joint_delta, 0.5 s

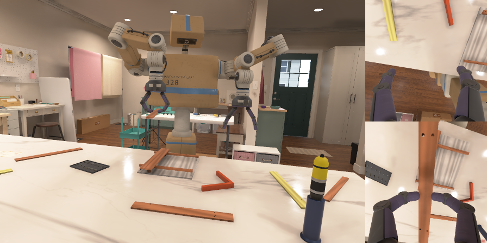R joints 116 9 -111 94 -72 25 84, 392 -116 256, -1 0 -100, 0 100 0, 20, tips 0 -20 130, 0 17 131. L joints 120 38 -127 123 -63 10 -100, 331 281 200, 0 0 -100, 0 -100 0, 126, tips 0 75 146, 0 -74 147. Torso joints 533. Base. Camera 1366 12 378, -99 0 -16, -1 100 4

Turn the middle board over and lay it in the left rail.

R501505502509500498504485t500513493i500479488 L502499502507499498507500 B513543430
